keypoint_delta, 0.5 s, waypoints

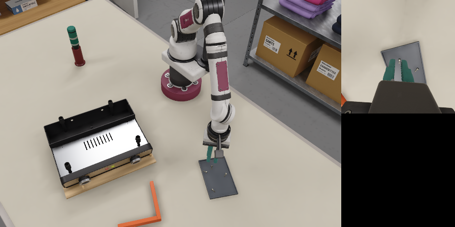R 152 923 588, -1 100 0, 99 1 -16, 12. Camera 970, 1 76 65, 100 -1 0

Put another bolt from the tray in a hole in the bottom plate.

R504532501501500497501499498
